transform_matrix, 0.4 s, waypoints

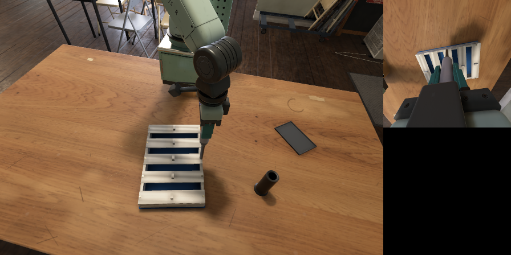R 435 135 213, 1 -1 -100, 97 25 0, 30. Camera 777 154 651, -61 -11 -79, -22 97 4
matrix: -0.252 0.968 0.005 0.435 0.968 0.252 -0.007 0.135 -0.008 0.003 -1.000 0.213; gripper: 0.030

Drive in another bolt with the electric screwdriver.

matrix: -0.250 0.968 0.006 0.436 0.968 0.250 0.002 0.133 0.001 0.007 -1.000 0.209; gripper: 0.000
